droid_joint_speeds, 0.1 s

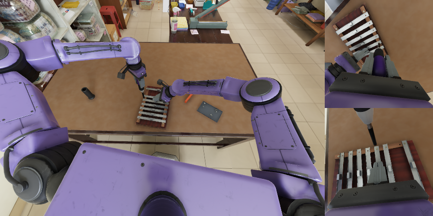R joints 94 4 51 75 -12 -25 114, 507 135 57, 0 69 -72, 100 0 0, 1. L joints 120 47 56 104 -48 -87 38, 506 215 197, 1 -1 -100, 58 81 0, 31. Torso joints 740. Base. Camera 115 13 678, 47 9 -88, 19 -98 0

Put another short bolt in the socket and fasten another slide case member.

[0.20, 0.14, 0.02, 0.20, -0.20, -0.12, -0.33, 0.94, -0.01, -0.02, 0.00, -0.02, 0.01, 0.00, -0.01, 0.78, 0.001, 0.000, 0.000, 0.00]
